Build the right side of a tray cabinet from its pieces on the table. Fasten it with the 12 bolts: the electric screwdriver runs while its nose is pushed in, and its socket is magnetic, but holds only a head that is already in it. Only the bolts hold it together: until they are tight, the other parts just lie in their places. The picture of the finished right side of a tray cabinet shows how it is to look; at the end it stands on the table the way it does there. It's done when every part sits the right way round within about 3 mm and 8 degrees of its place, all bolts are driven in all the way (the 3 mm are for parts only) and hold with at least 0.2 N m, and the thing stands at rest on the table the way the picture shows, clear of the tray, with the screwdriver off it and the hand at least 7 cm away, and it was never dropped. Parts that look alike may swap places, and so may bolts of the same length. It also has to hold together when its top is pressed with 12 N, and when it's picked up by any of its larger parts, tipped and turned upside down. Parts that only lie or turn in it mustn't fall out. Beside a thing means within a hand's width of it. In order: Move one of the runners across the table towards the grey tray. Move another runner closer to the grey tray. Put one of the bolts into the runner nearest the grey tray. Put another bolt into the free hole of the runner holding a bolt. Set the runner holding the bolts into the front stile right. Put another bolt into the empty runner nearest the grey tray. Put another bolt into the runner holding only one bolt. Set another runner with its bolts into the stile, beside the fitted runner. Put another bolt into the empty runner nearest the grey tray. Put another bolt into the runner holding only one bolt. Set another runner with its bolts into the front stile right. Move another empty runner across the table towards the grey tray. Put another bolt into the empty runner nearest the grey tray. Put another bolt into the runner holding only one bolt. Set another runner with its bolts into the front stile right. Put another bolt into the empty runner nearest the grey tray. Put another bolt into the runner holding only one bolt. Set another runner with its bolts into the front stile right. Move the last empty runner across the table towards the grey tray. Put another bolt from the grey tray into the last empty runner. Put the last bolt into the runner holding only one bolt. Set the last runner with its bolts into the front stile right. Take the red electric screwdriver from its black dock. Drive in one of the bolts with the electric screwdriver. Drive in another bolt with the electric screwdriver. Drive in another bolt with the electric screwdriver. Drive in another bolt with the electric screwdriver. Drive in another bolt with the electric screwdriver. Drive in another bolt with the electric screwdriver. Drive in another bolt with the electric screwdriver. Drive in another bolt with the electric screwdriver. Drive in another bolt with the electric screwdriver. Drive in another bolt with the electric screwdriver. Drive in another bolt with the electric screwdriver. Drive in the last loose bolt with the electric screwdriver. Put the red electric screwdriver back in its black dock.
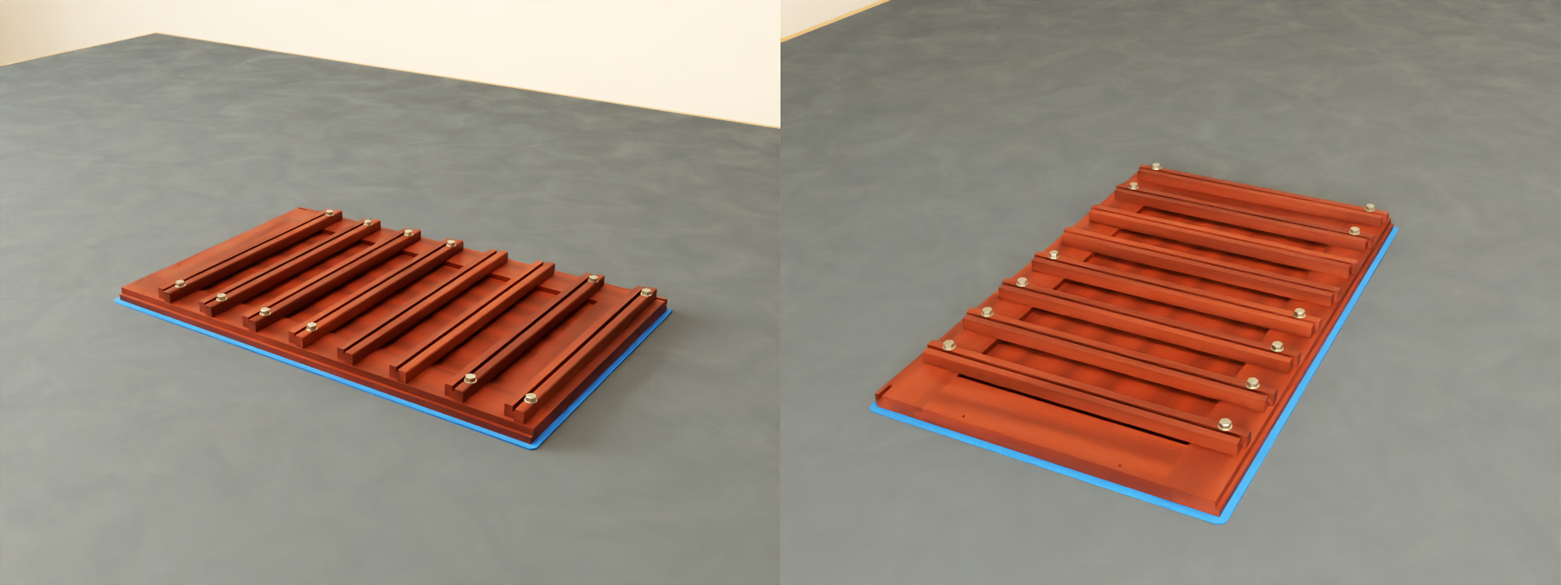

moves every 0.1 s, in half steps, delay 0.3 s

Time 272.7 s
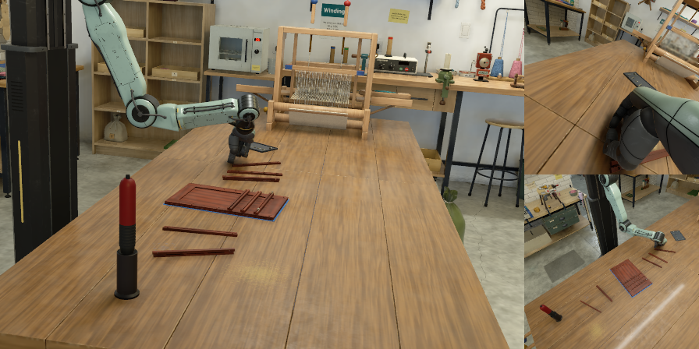C516 R482646773479598501511502599000t522545628i525567630m508553582r487550573e410599741

Rt500501499
Ri500498499
hold
hold
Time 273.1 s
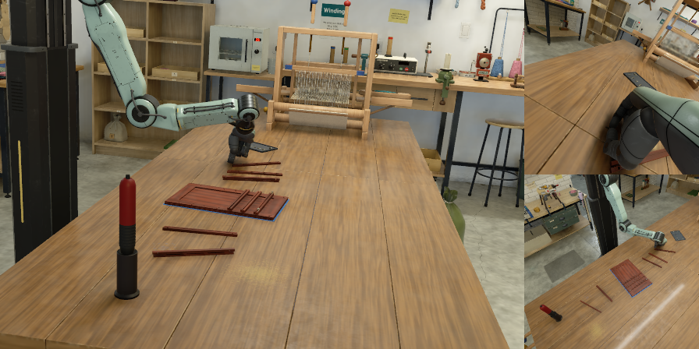C516 R482646773479598501511502599000t522546628i525567630m508553582r487550573e410599741

hold
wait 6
R500498500
R501486499
R503474497500498497500
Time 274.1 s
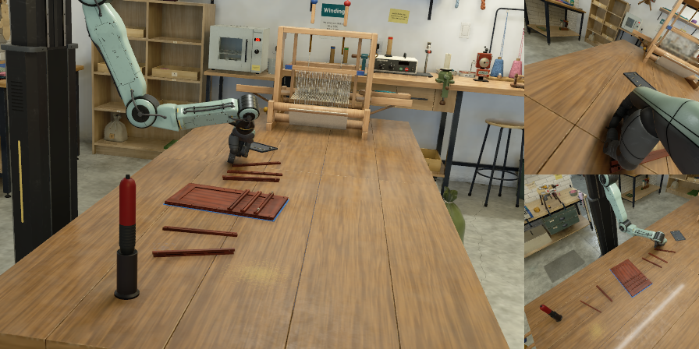C516 R482646773479598501511502599000t522546628i525567630m508553582r487550573e410599741

R503470492505492487500
R503472486508484476500
R506472478509480466500
R509474472511476459500
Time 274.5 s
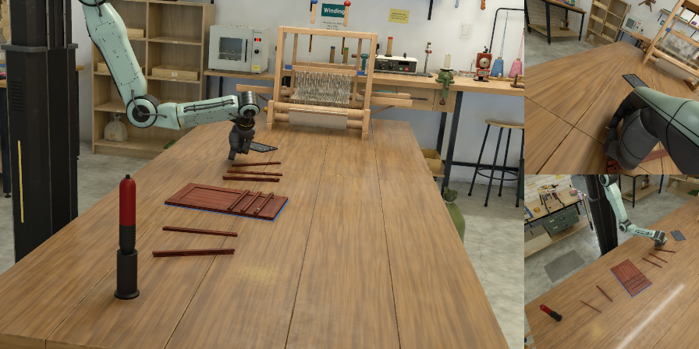C516 R483642772482598501509501600000t522546628i525567630m508553582r487550573e410598740

R509486472510474455500
R508498473505476453500t500501500
R511502473504478452500
R511506473503478453500
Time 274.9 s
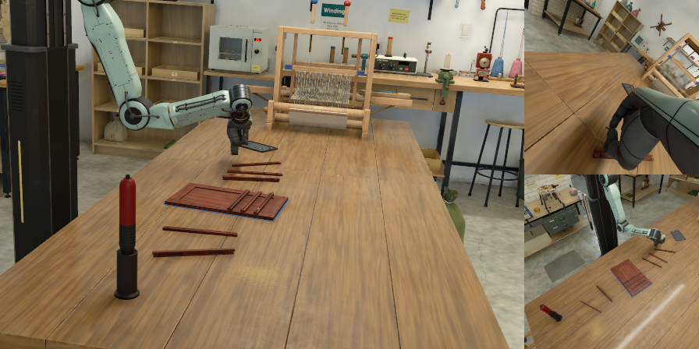C516 R485636767509599508492493599000t522546628i525567630m508553582r487550573e405600738

R506510478501480458500
R505514482501484466500
R503516489499492479500
R503518494
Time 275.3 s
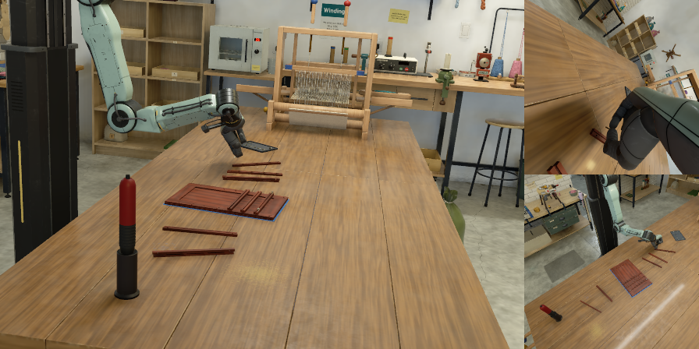C516 R489637762541590515473496596000t522546628i525566630m508553582r487550573e396603737

R501512499499500499500
hold
hold
hold
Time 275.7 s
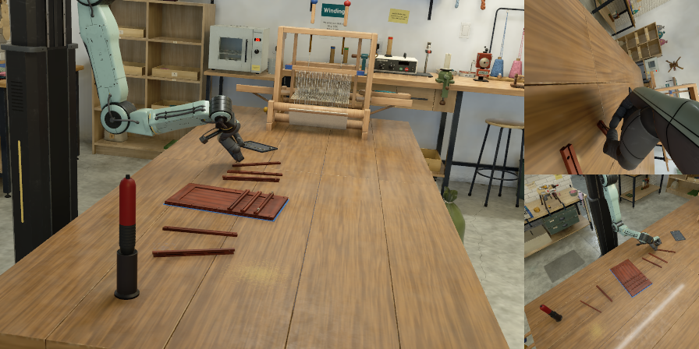C516 R490640760552584518467500595000t522546628i525566630m508553582r487550573e391604737

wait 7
R500504500
R501508501
hold
hold
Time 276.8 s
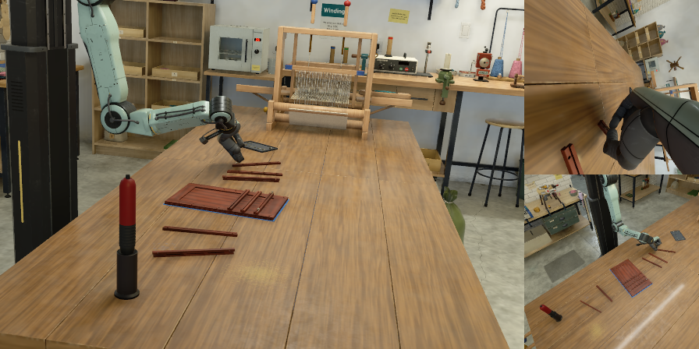C516 R490640760552584518467500595000t522546628i525566630m508553582r487550573e391604737

hold
hold
hold
hold
hold
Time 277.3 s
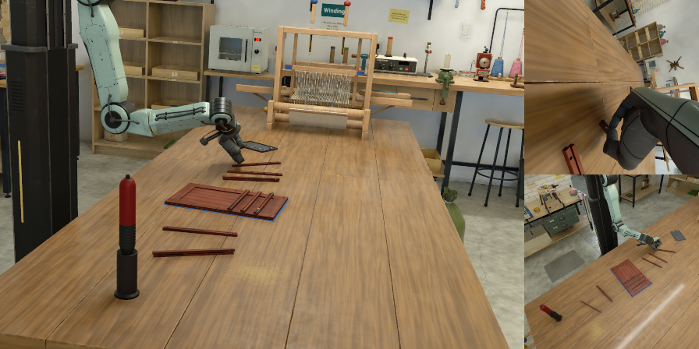C516 R490641760552584518467500595000t522546628i525566630m508553582r487550573e391604737

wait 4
R500502500
R500504500
R500504500
Rt501501500
hold
hold
hold
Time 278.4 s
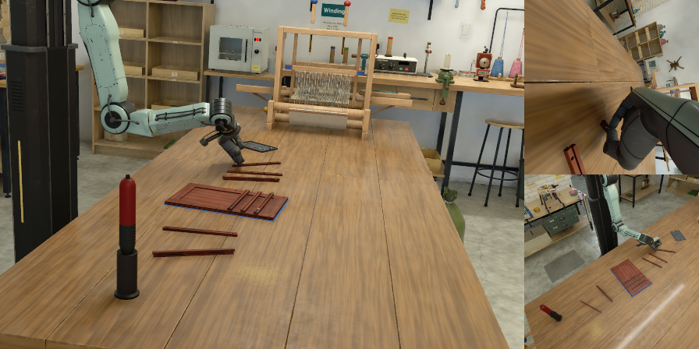C516 R490642760552584518467500595000t522546628i525566630m508553582r487550573e391604737

hold
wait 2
R499500499501500499500
R499500499503500492500
R496500498505500482500
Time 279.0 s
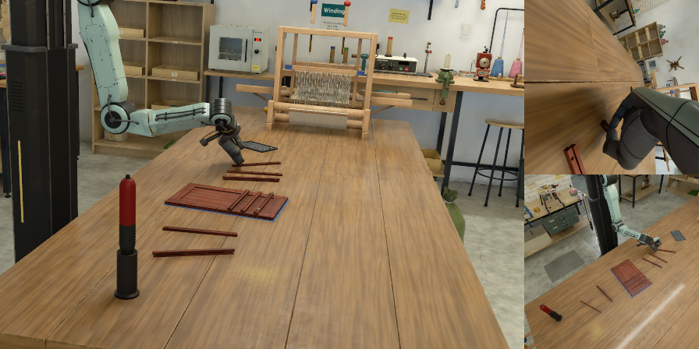C516 R490642760552584518467500595000t523546628i525566630m508553582r487550573e391604737

R496500498508500476500
R496500498509500475500
R496500498509500475500
R493502498508500473500
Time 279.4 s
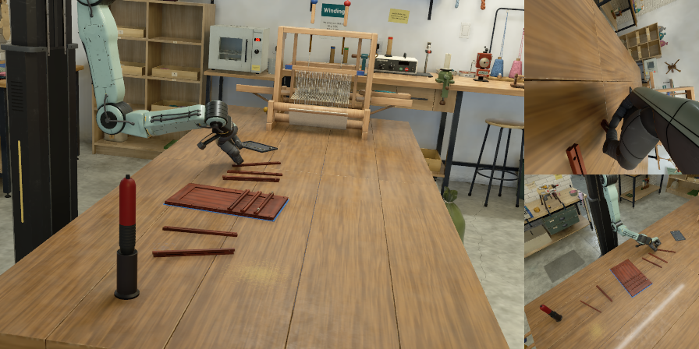C516 R490642760559578520467500595000t523546628i525566630m508553582r487550573e388605737

R493502498509500472500
R494502497509500472500
R496502498509500472500
R496504498509500472500
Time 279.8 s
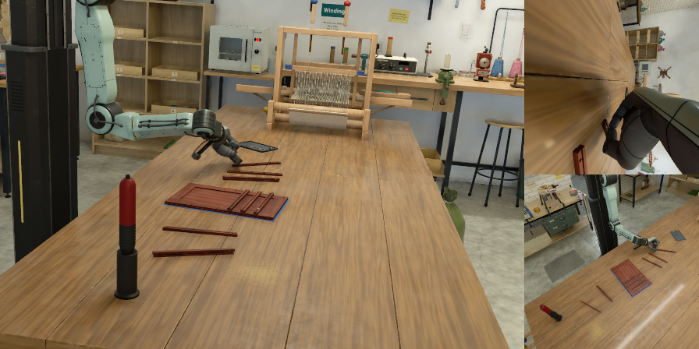C516 R489641760573564525467500594000t523546628i525566630m508553582r487550573e379606738

R497504500506500480500t499502499
R500502500503500492500
R499502501
hold
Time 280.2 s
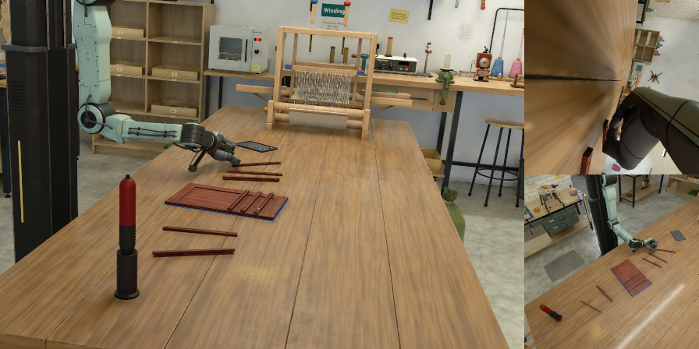C516 R489641759585544529467500594000t523546628i525566630m508553582r487550573e371606740

hold
Rt501501500
hold
hold
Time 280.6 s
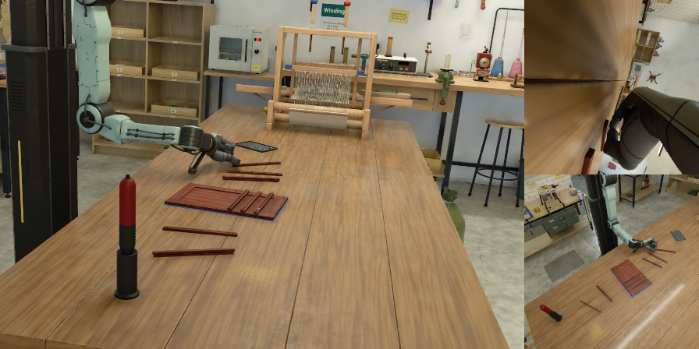C516 R489641760585543530467500594000t522546628i525567630m508553582r487550573e371606740

Rt500501500i500499500
Rt499500500i500501500
Rt500499500
Ri500501500
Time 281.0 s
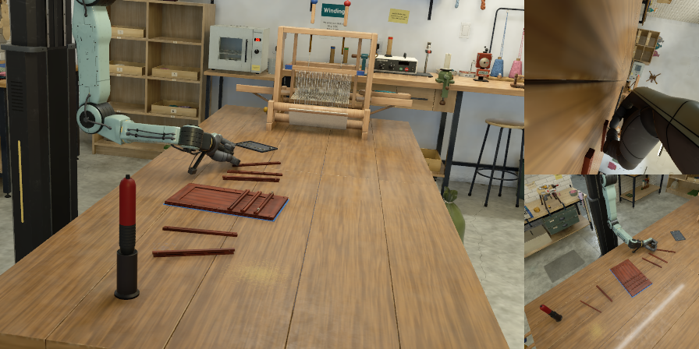C516 R489641760585544530467500594000t522546628i525567630m508553582r487550573e371606740

Rt500498500i500501500
Rt500497500i500503500m500500503r500499503
Rr500499505
Rm500500506r500499505
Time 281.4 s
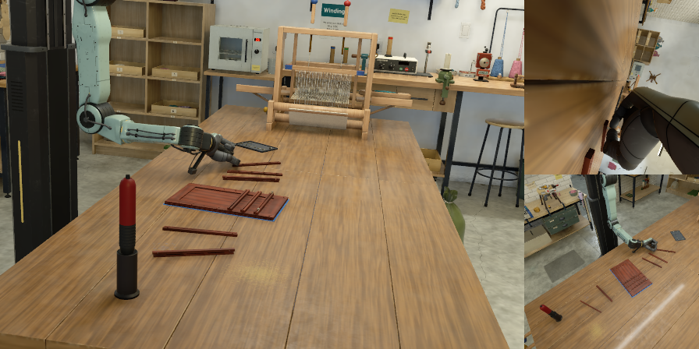C516 R489641760585544530467500594000t522545628i525567630m508553582r487550573e371606740

Rm500500505r500500504
Rr500500502
Rm500500502
hold
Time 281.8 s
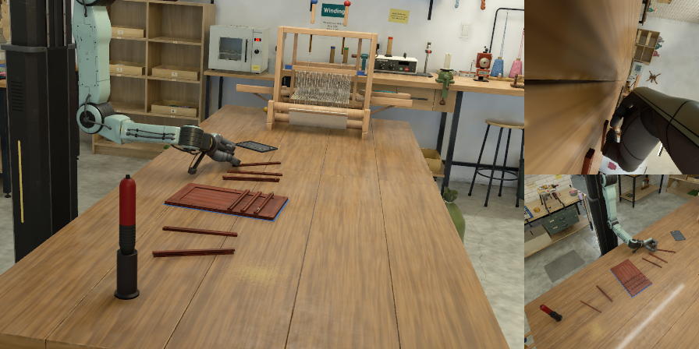C516 R489641760585544530467500594000t522543628i525570630m508552586r487549578e371606740

hold
hold
hold
hold
hold
hold
hold
hold
Rr500500501
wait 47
R501490501
R503478506500500503500t500499500i499501500
R509472524501498516500
R521472549501498533500
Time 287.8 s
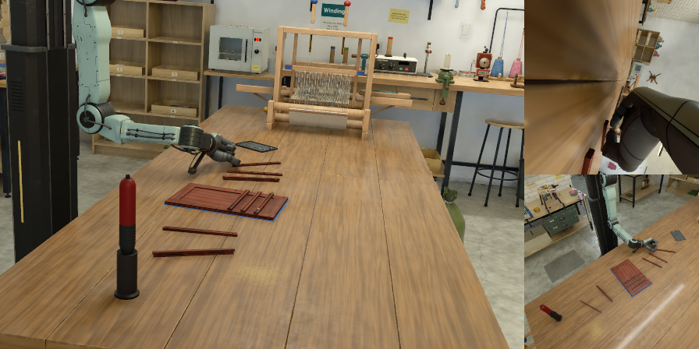C516 R489641760585544530467500594000t522542628i525570630m508552589r487549580e371606740

R531480570499500545500t500499500i500501500
R533488581500500552500
R535494589497504555500t501498500i500502500
R535496594493506554500i500501500
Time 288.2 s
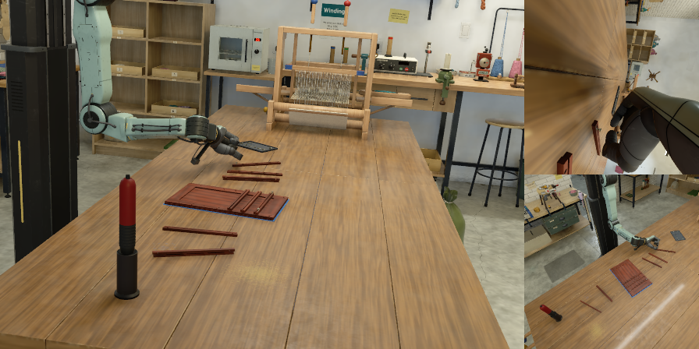C516 R491636765579554530467496594001t522542628i524571630m508552589r487549580e376606739

R534498600490510551500t500498500i499502500
R533500601489514549500
R530500601488516545500
R529498603485518542500t500499500
